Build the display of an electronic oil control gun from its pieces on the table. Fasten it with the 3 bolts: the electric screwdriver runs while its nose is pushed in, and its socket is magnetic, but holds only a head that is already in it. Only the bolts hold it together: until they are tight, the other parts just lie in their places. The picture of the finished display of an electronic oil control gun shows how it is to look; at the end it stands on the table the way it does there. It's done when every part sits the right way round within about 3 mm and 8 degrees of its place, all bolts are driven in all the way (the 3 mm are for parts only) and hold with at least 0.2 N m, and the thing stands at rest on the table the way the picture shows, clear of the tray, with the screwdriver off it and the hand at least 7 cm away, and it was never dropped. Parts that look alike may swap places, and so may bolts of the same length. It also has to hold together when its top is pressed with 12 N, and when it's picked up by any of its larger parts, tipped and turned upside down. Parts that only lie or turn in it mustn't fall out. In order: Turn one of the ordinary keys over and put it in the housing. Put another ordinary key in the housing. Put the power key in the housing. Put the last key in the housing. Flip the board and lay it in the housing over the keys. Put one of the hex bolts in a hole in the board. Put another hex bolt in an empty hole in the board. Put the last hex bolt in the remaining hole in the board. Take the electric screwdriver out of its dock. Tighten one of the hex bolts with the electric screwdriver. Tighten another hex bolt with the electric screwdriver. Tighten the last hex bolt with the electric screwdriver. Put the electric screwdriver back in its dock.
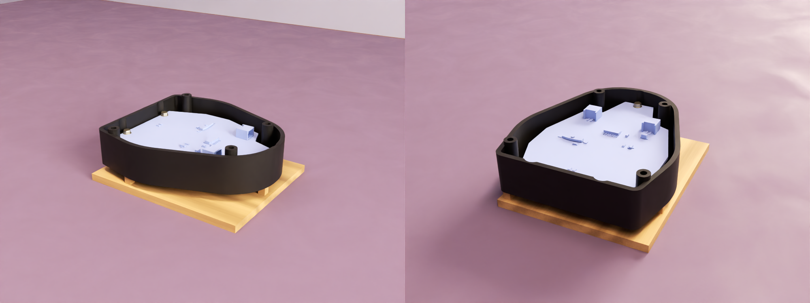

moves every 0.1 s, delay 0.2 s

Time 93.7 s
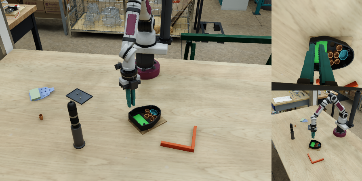C537 R496683463505600495586499551007

R445499499497503501500
R444501500496503501500
R444501500496503501500
R445501500496503501500
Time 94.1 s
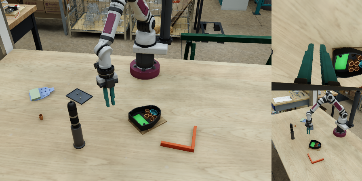C537 R474682462506599491588500547020

R444503500496503501500
R444505500496504502500
R445507499496504502500
R445509499496503502500
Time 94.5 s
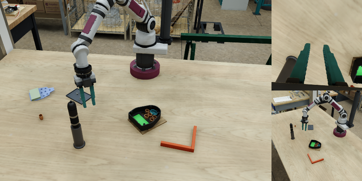C537 R451683462506599485590501543028

R445510500495503503500
R446510500495503503500
R445509499495503503500
R445510498496502504500
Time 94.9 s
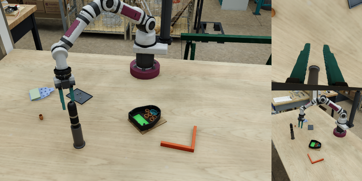C537 R428686461503598479592506539028

R447510498496502504500
R453510499496503504500
R465508499496502503500
R478505498497501503500
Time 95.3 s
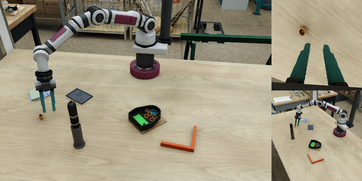C537 R406690461500596474593510536028

R489503499
hold
hold
R499500499
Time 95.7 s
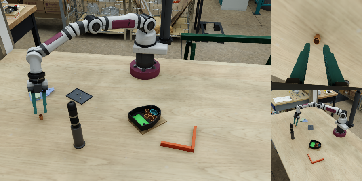C537 R398692460497596471593514534028

hold
hold
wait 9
R500503500500498500500
R499507501500494500500
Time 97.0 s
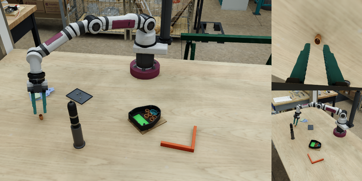C537 R398692460496596471593514534028

R499510501500493500500
R499511501500495500500
R500509501500497500500
R500506500
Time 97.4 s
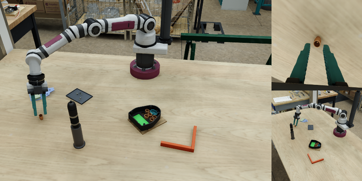C537 R398695460498596471590514541028

hold
R500501500
R500500500500500500471
hold
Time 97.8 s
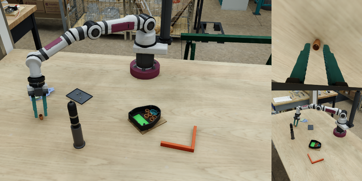C537 R398697460499596470590514542028

hold
hold
hold
hold
hold
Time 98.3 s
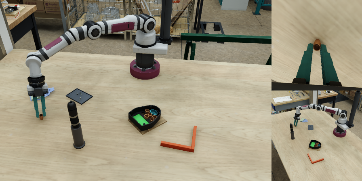C537 R398697460499596471590514542016

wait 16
R500496500
R500488501
R502481501501502499500
R506476501501504497500
R512479500502508495500
R519487500504513493500
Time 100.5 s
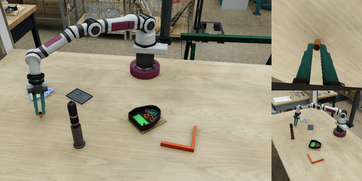C537 R398692461499596471590514541016

R523493500505516492500
R525495501506517492500
R525496502506517492500
R525496501506517493500
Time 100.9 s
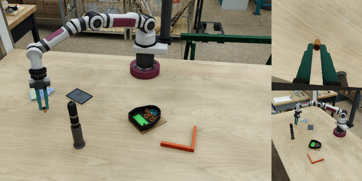C537 R405686461502597475597504526016

R525496501506518493500
R525495501507518493500
R524495502507518494500
R525495502507518495500
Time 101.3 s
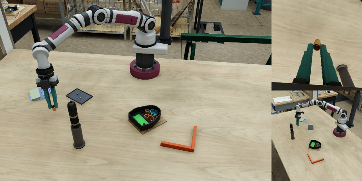C537 R415684461506598482600494500016

R526496501508518496500
R525495501508518496500
R525495501508518496500
R525496500508518497500
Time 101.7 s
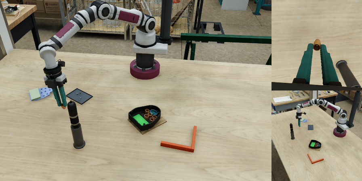C537 R426682462509599490595488472016

R525496500508518498500
R525496501508518499500
R525497501508518499500
R525497501508518500500
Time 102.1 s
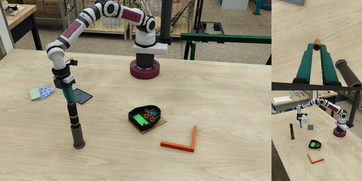C537 R436680462511599498584490447016

R525498501507518501500
R525498501507518501500
R525498501508518502500
R524498500508518503500
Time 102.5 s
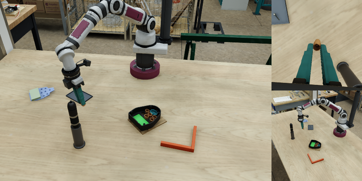C537 R447679463510599506567498426016

R524499500508518503500
R525500501507518503500
R525501501507518504500
R524501500507517505500
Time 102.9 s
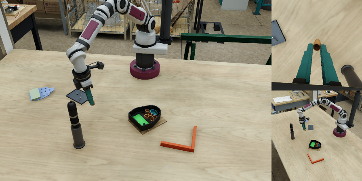C537 R457679463509599515545509411016

R524500500506517506500
R525499501506518506500
R525500502506518507500
R525501502506517507500
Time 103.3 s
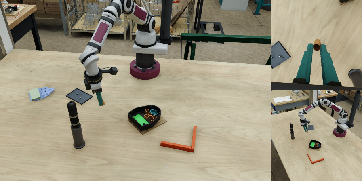C537 R468679463506597522520520404016

R524501502505517508500
R524501501505517508500
R524502500504517509500
R524502500504517509500
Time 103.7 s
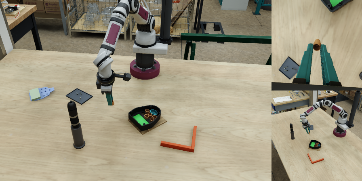C537 R478679464501596529492529405016

R525502500504517510500
R524502500503516510500
R524502501502516511500
R524503502502516511500
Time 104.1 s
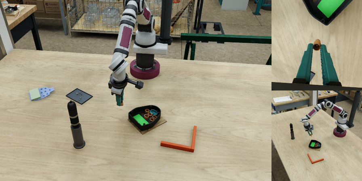C537 R488680464495594535465531412016

R524503502502516511500
R524504501501516511500
R524504501501515512500
R524503501501515512500
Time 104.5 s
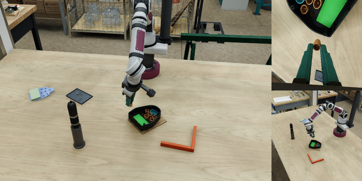C537 R499681465489591539441526424016

R521504501500514511500
R518507501499512510500
R513512501499508507500
R507517501499504504500
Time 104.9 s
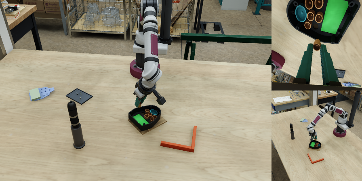C537 R508683465482588543422514439016

R502518501
R501514500500501500500
R500509500
hold
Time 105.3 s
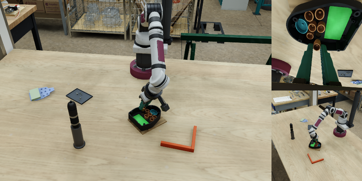C537 R512689466478587544417507445016

hold
hold
hold
hold
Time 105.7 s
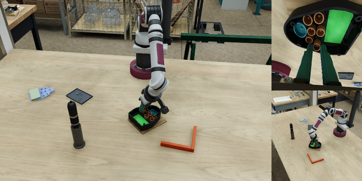C537 R512691466479587544416508446016

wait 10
R501502499499500501500
R501504499499501501500
R501504499
R501503499
R501502499498500499500
R500501500497500498500
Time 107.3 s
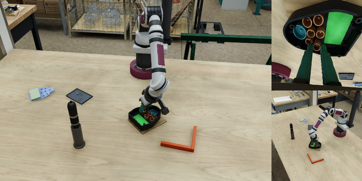C537 R512692466479587544416506446016

R500500501495500496500
R500500501493500495500
R500501501491500494500
R500501501491500494500
